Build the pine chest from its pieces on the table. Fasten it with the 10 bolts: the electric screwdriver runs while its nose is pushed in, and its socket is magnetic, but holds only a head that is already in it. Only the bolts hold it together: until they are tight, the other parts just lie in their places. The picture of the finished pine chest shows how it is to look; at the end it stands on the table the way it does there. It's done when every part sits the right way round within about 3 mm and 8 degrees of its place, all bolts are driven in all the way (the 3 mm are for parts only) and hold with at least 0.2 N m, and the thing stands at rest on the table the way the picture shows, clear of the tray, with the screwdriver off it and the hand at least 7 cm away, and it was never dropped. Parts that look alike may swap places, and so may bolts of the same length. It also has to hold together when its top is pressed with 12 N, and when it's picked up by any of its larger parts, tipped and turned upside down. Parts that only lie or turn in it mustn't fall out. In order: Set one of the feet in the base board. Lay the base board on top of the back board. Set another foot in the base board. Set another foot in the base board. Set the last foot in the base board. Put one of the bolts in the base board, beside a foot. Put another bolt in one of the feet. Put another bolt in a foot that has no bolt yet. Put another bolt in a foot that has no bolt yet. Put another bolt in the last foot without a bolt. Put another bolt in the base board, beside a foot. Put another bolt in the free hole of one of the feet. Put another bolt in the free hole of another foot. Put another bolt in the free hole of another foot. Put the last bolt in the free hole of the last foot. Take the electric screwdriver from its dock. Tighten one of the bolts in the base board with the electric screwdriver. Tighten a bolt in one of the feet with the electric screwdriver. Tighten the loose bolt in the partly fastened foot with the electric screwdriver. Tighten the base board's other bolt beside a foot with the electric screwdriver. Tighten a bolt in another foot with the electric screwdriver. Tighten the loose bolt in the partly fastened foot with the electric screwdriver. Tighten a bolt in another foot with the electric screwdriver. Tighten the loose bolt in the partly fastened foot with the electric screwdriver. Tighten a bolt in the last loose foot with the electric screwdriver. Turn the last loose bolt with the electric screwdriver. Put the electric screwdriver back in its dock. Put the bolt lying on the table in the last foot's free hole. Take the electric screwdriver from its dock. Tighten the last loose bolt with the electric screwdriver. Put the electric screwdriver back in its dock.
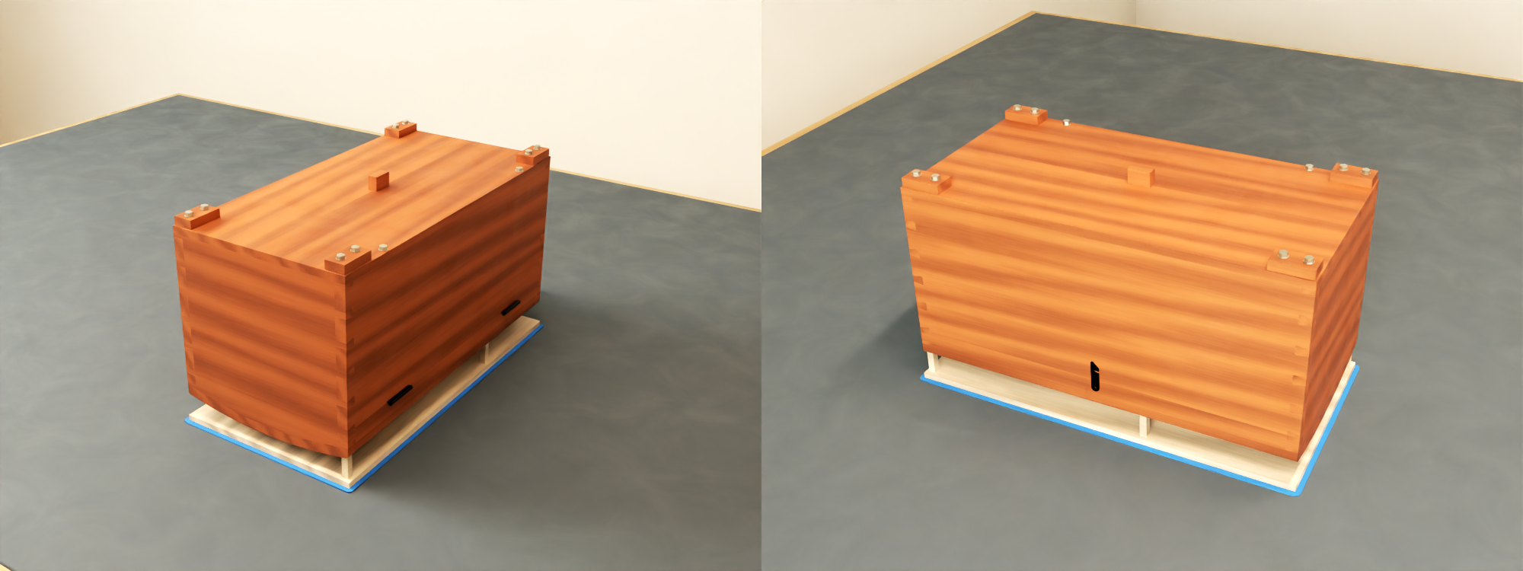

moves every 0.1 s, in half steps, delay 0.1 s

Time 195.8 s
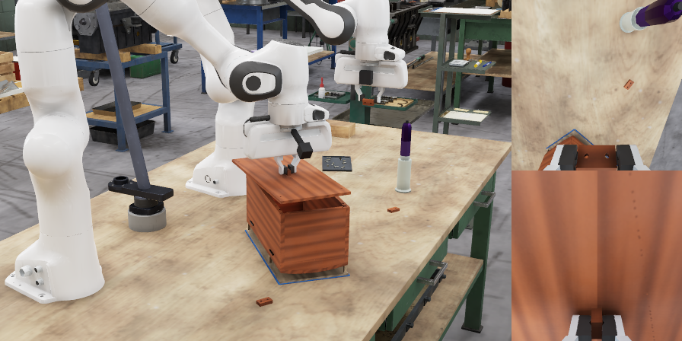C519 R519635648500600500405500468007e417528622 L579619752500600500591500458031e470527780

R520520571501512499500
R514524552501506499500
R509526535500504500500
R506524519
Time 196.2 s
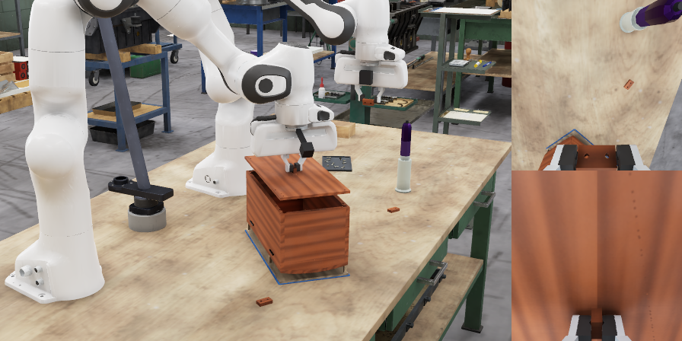C519 R523640660500600500403500475007e425531624 L579619752500600500591500458031e470527780

R504520507
R501514501501500499500
R500510500
hold
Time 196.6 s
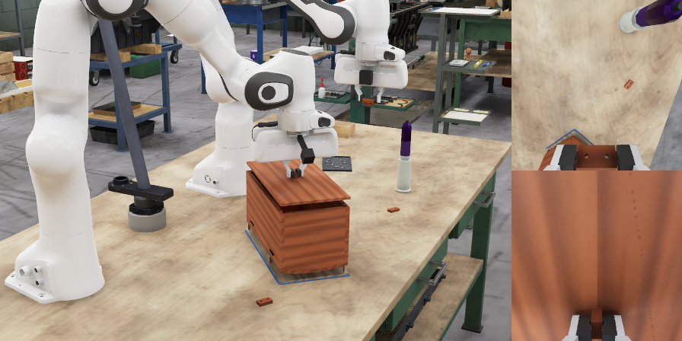C519 R523643661500600500403500475007e427532625 L579619752500600500591500458031e470527780

hold
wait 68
R500500500
R499502499
R499506499
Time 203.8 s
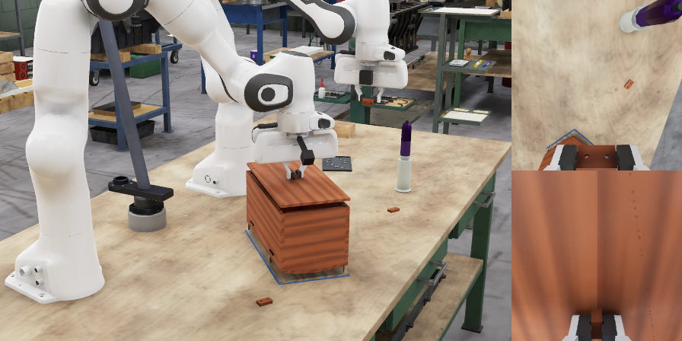C519 R523644661500600500403500475007e428532625 L579619752500600500591500458031e470527780

R499508499
R499510499
R500508500
R500508500
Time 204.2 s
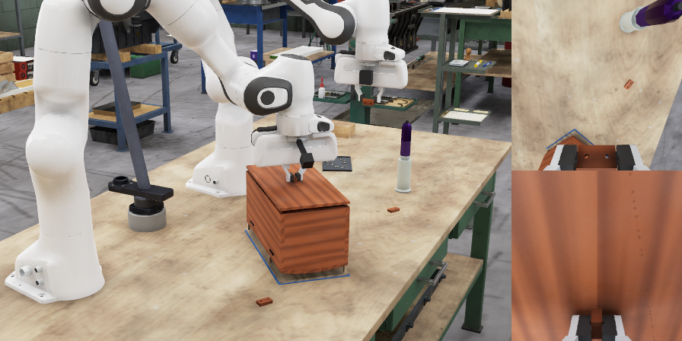C519 R523646660500600500403500475007e429532625 L579619752500600500591500458031e470527780

R500506500500498500500
R500504500
R500504500
hold
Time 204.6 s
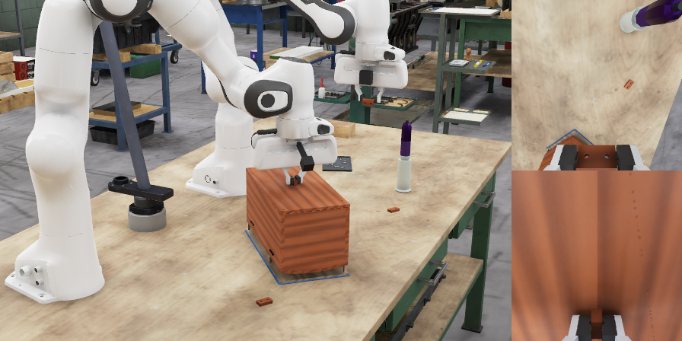C519 R523647660500600500403500474007e429533625 L579619752500600500591500458031e470527780

R500502500
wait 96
R500502500500500500515 L502500496501496499500
R500502500500500500513 L503502489506492498500
L503506479510484496500
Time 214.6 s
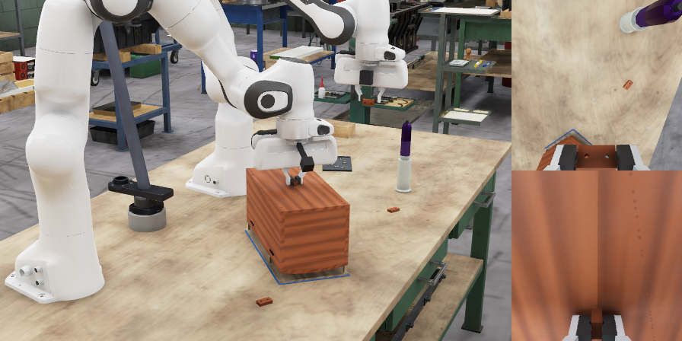C519 R523647660500600500403500474016e429533625 L579619751500600501592500460031e470527779

L502508466514472495500
R500498500 L503512452522460494500
R500496500 L502518439527450495500
R500490500 L495522432533440498500
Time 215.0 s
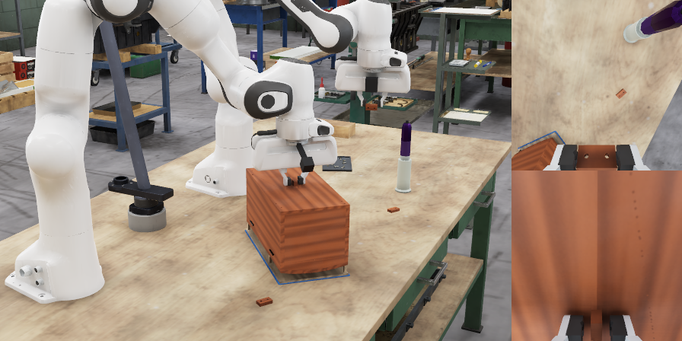C519 R523647660500600500403500474020e429533625 L580622741501599517599501488031e475526774

R500484497 L491522427537434502500
R500478492500502500523 L483522427541430507500
R500474479 L473524428540426512500
R499472466500504500500 L463526428539424519500
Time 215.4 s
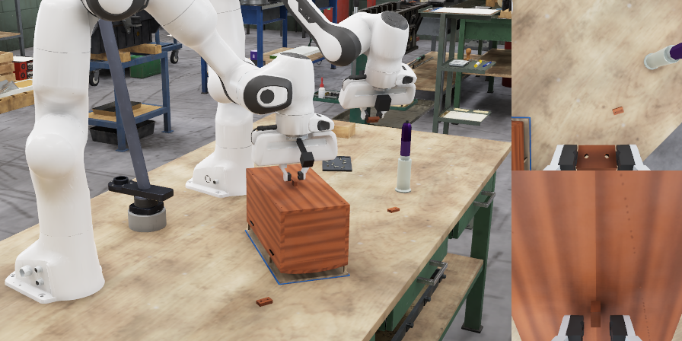C519 R523643658500600500403500475030e427531624 L576626726483590540592500540031e494527765

R497474449500506500500 L454526434537422526500
R494480433499508501500 L445526439531422532500
R491486414499510501500 L437524441526422536500
R486490403500512500500 L431524446522422540500
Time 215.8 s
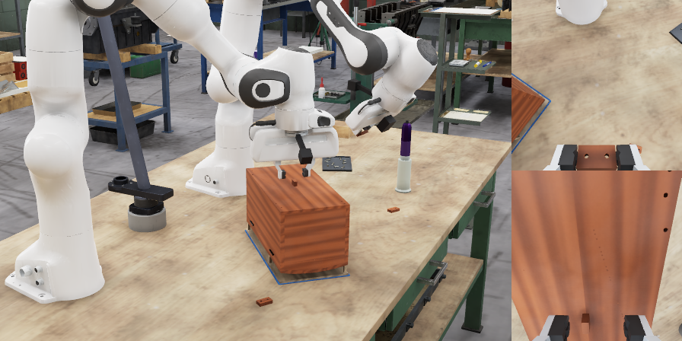C519 R522638645500600500402500481043e421529621 L565631712444573539556499583031e515534758

R481496394501512501500 L421524450516422542500
R478498394500514500500 L418524456509424543500
R472502394500514500500 L421522463503430540500
R468504395500514500500 L432520472498438534500
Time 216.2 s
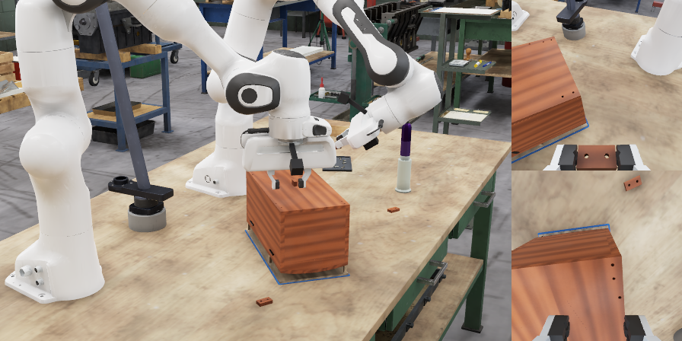C519 R517638622500600501400500490043e414527618 L548637703413549506506499600031e522537758

R461506396499514501500 L443518478496448525500
R456508400499514501500 L455518486496460520500
R452510401499516501500 L472516493498474513500
R449510404499516501500 L485512498497484505500
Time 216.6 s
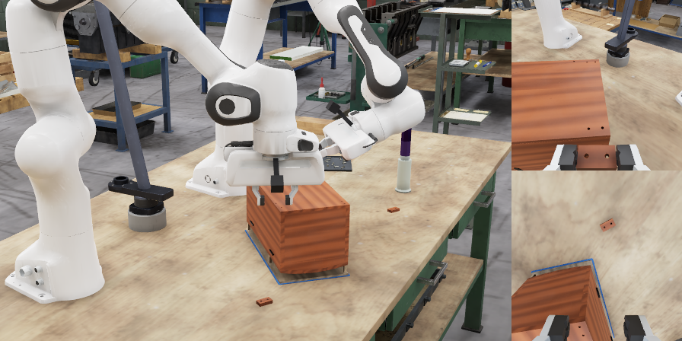C519 R508640601500600501400500501043e408526615 L538640699409535480478499598031e520536760

R443508406500516500500 L494508500
R439510407500516500500e467498484 L499504501500498500500
R436512410499516501500
R433514415499516501500
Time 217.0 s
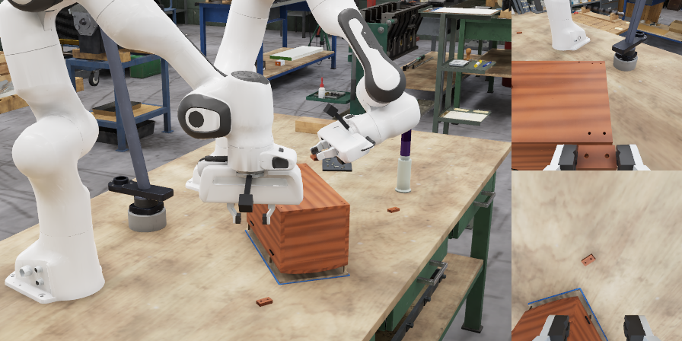C519 R495642581500600501401500512043e401526612 L537641699409534476475499597031e520536760

R430514418499518501500
R425516419499518501500
R422516422497518500500
R418518426500518500500
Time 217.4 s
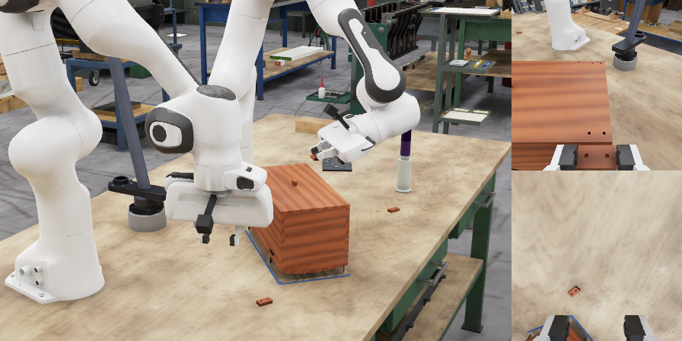C519 R479645564500600500403500525043e396526611 L537641699409534476475499597031e520536760

R416520427500518500500
R416520430499518501500
R413522435499518501500
R413522438499520501500
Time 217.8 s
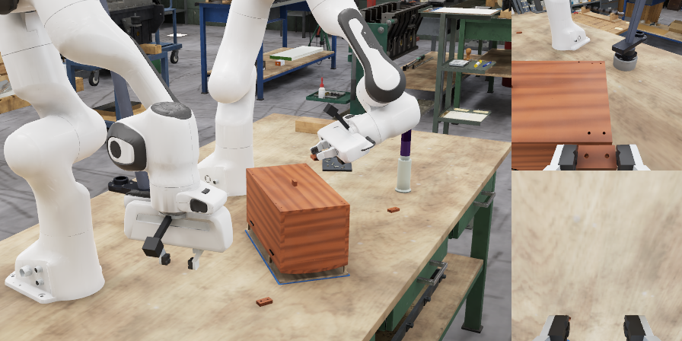C519 R461649549500600501407500537043e392526611 L537641699409534476475500597031e520536760

R408522442499520501500
R407524444499520501500
R405526448499520501500
R405528453499520501500
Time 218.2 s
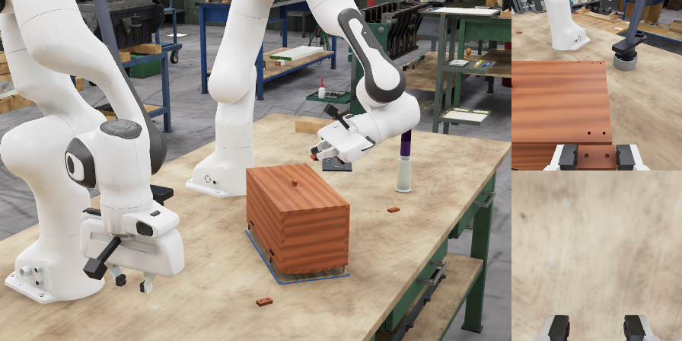C519 R441655538500600501414500550043e391526609 L537641699409534476475500597031e520536760

R403528458499522501500
R402530462499522501500
R400530466499522501500
R400532469499524501500
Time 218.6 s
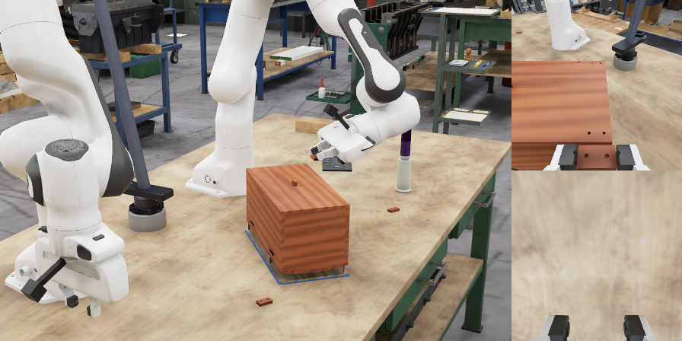C519 R421661530501600500422500563043e392527605 L537641699409534476475500597031e520536760

R397534471501526501500
R397536474501526501500
R398538478499526501500
R400542484499526501500
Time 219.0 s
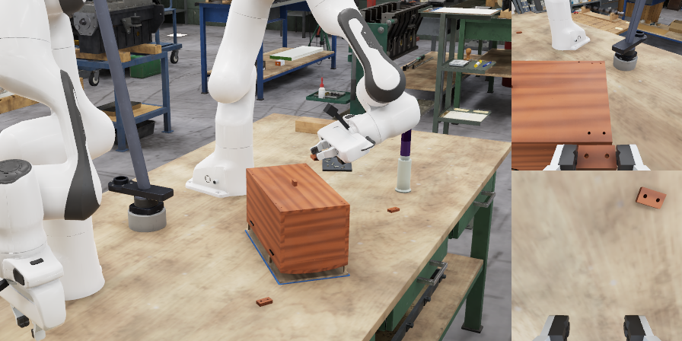C519 R399668525501600501435500576043e398528596 L537641699409534476475500597031e520536760

R406544487500526503500
R417544491500522503500
R432542496500520503500
R448536498500516503500
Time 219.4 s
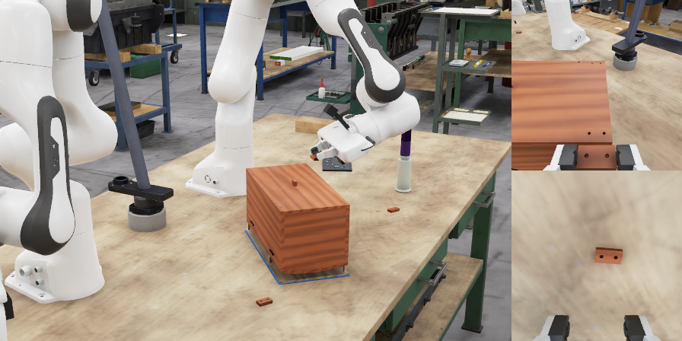C519 R381676523501600501449500586043e405533583 L537641699409534477475500597031e520536760

R465528499500510503500
R477522499499506501500
R490514498500504500500
R497508500
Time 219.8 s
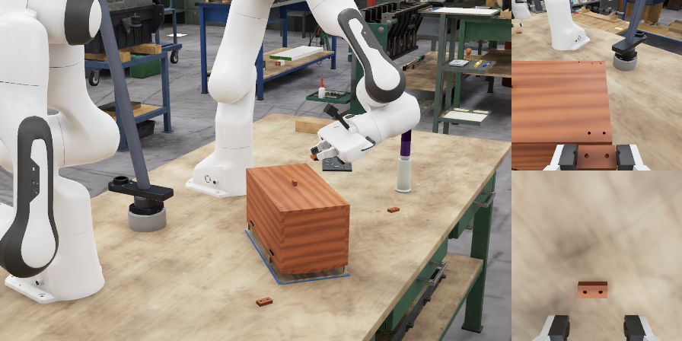C519 R376681523501600500454500589043e406537576 L537641699409534476475500597031e520536760

hold
hold
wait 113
R501504499 L499502499
R501510499 L496502498
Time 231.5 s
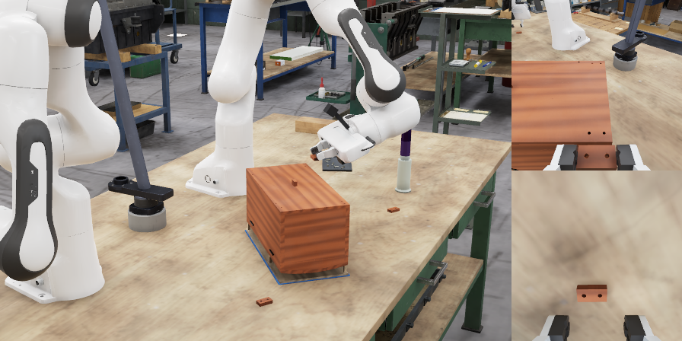C519 R376682523500600500454500589043e406537576 L537641699409534476475500597031e520536760

R503518497 L490504498
R504524496499498501500 L487504498
R504526496 L483504496
R504526499 L482504495
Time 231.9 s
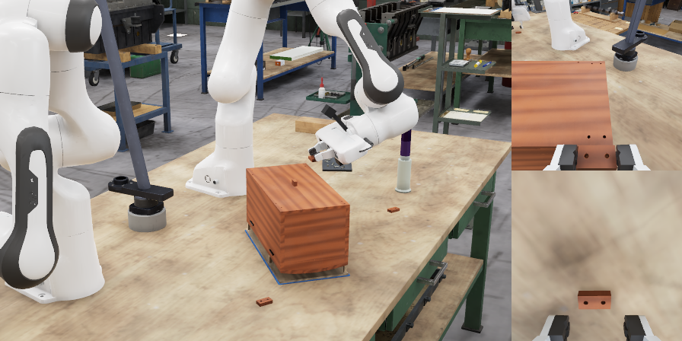C519 R377686523500600500453500588043e406540571 L535642699409534477475499597031e519536760

R501522499 L482506495
R500518500 L485506498
R500510500 L487506498
R499504499 L489506497
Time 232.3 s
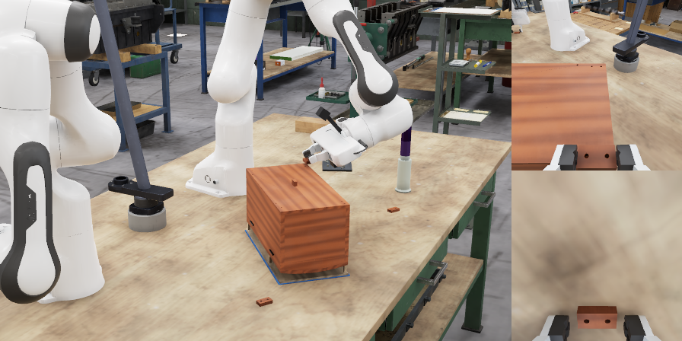C519 R377690522500600500453500589043e406543567 L532643698409534476475500597031e518535760

L493506498
R499502501500500500460 L497506500
R500500500500500500460 L500506500
R500500500500500500461
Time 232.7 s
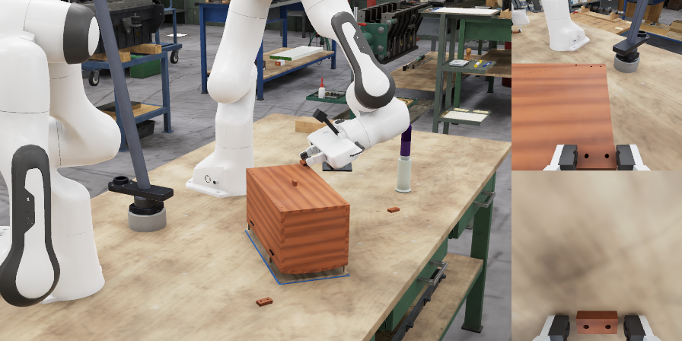C519 R377690522500600500453500589032e406543567 L530645698409534476475500597031e519535759

L500502500
hold
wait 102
R500498500 L500500500500500500514
R500496500 L500500500500500500511
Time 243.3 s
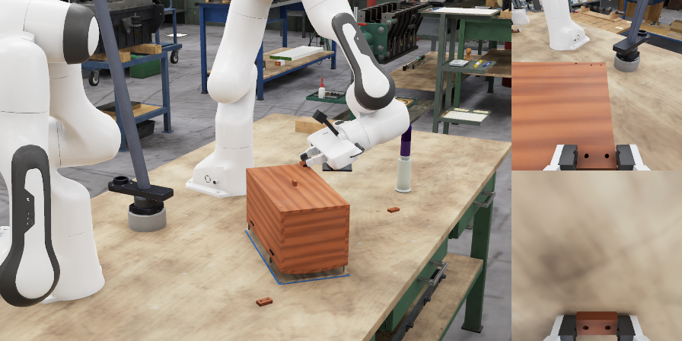C519 R377690522500600500453500589030e406543567 L530645698409534476475500597031e519536759

R500492500
R500488500
R501484499
R501484501
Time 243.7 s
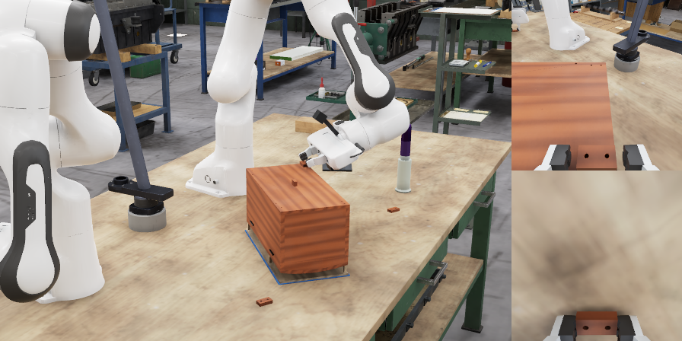C519 R377688522500600500453500589030e406542569 L530645698409534476475500597042e519536759

R501486501
R500488500 L500496500
R500492500 L501494499500500497500
L506490500500498492500
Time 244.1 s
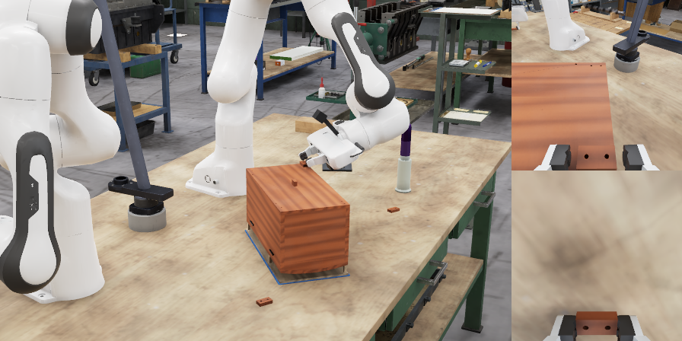C519 R377685522500600500453500589030e407540572 L531644698409535476475500597042e518535759

L512492505504496483505
L525496510507492475500
L536504516510490467500
L552514523514490461497
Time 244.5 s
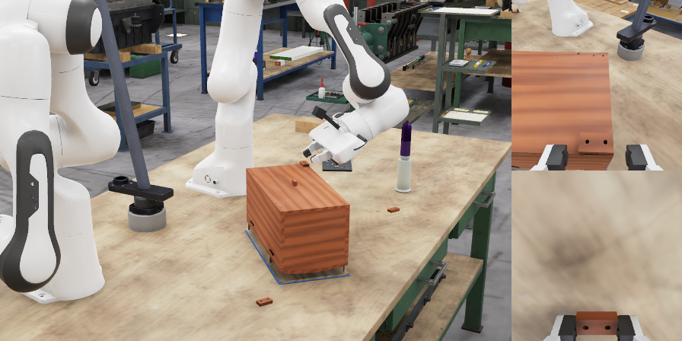C519 R377685522500600500453500588030e407540572 L535644700418550474470500595047e510531761

L563524529517490456500
L579538534517488453500
L586546536517488453500
L590554541518488457500
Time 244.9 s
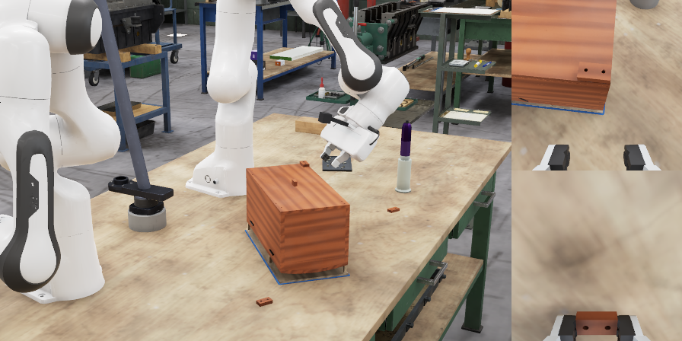C519 R377685522500600500453500589030e407540572 L551651706440576475462500592044e506530763

L590558541518490460500
L590560541518490463500
L588560539518490463500
L588560539518490463500
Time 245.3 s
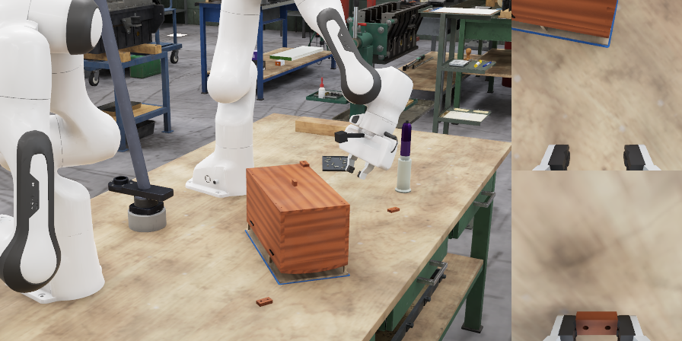C519 R377685522500600500453500589030e407540572 L570663715464592482455499589044e513532762

L584560537519492464500
L580558536519492464500
L572552533517492468500e550528490
L559546528514494474500
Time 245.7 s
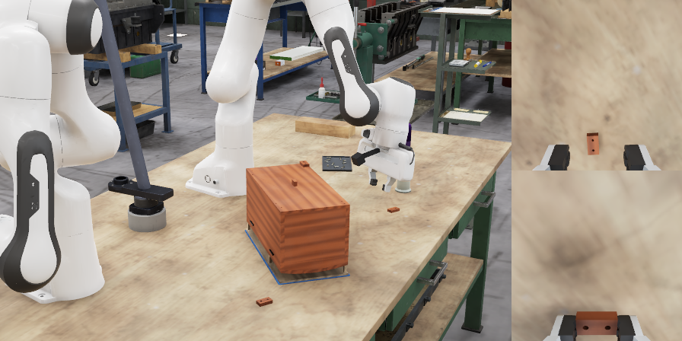C519 R377685522500600500453500588030e407540572 L587675722488599493449499586044e524538760

L547540523511494479500
L532532515508496485500
L521522511506498489500
L510514505
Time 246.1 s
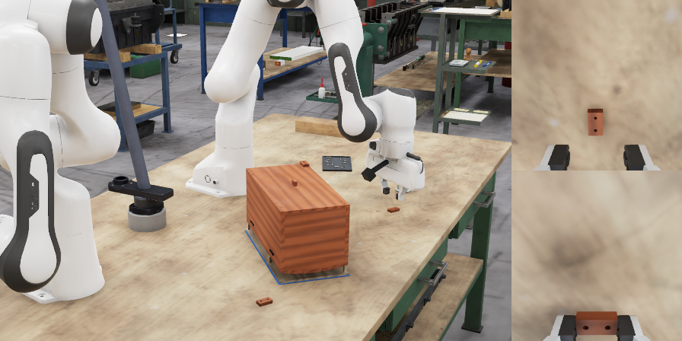C519 R377685522500600500453500589030e407540572 L595681726499600499447500585044e529542757

L503508500
hold
L500502500
hold
hold
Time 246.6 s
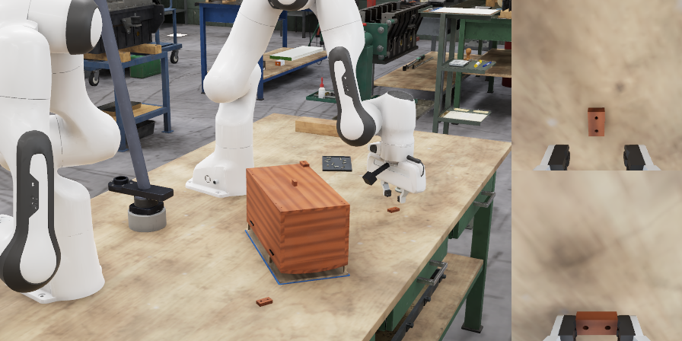C519 R377685522500600500453500589030e407540572 L595682726500600500447500585044e530543757

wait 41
L500504500
L500510500
L499518499
L499524499
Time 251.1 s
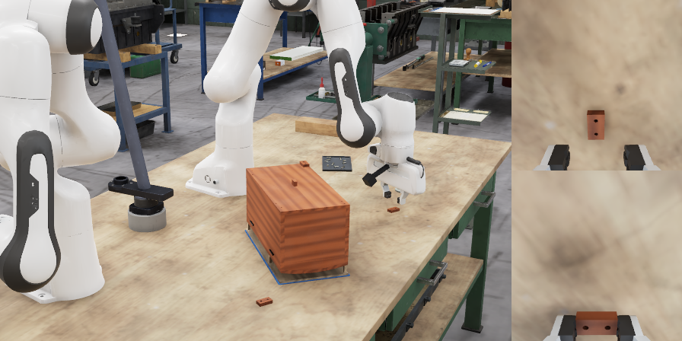C519 R377685522500600500453500589030e407540572 L595684726500600500447500585044e531544756

L499526499
L499526499
L499520499
L499514501
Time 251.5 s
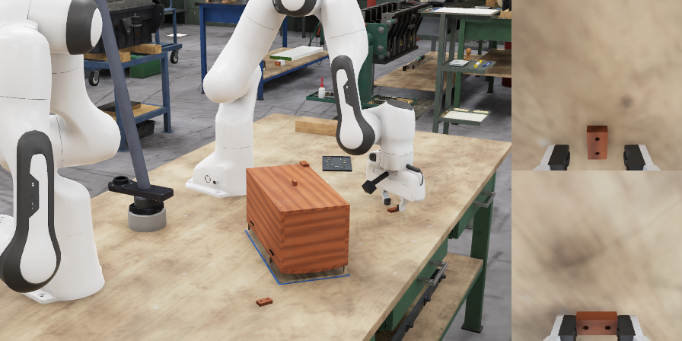C519 R377685522500600500453500588030e407540572 L595690726499600500447500585044e535547754

L501506501
L500504500500498500500
L500502500
hold
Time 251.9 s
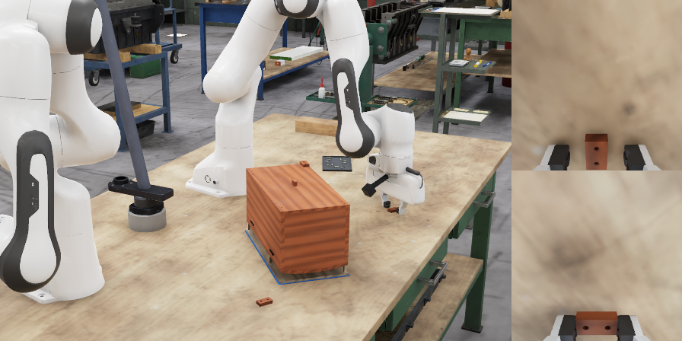C519 R377685522500600500453500589030e407540572 L595690726500600500446500584044e535548754

hold
L500500500500500500460
L500500500500500500460
L500500500500500500461
hold
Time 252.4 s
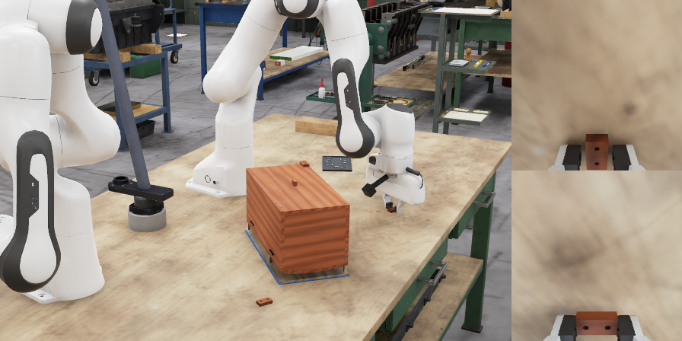C519 R377685522500600500453500589030e407540572 L595690726500600500446500584016e535548754

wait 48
L500498500
L500494500
L500484500
L499476499500502500500
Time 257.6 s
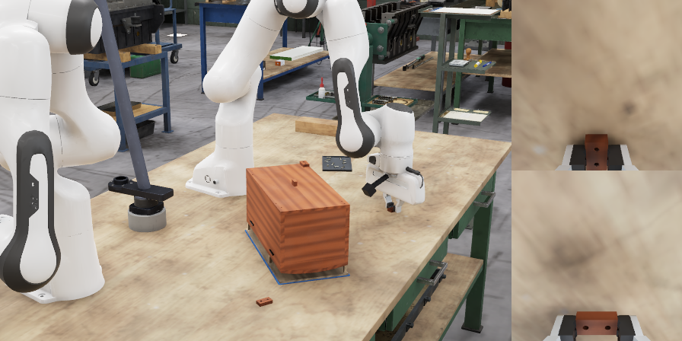C519 R377685522500600500453500589030e407540572 L595690726500600500446500584016e534547754

L495462497
L486448494500504500500
L477434489500508500500
L464428484501512501500
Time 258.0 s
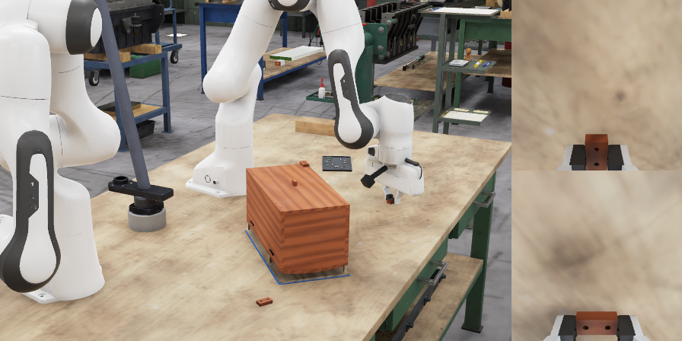C519 R377685522500600500453500589030e406540572 L593681725500600500448500585016e526540757

L452424479501514501500
L439422474500518500500
L428426470500522500500
L420432467501524501500
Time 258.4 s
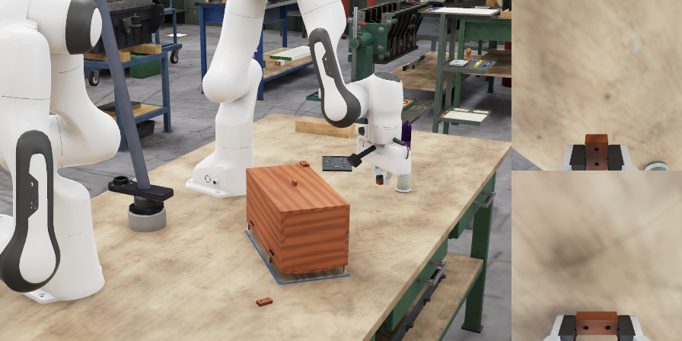C519 R377685522500600500453500589030e406540572 L582665720501600500459501591016e508531762

L416438465500526503500
L413444462500528503500
L407450459500530503500
L403454460501532501500
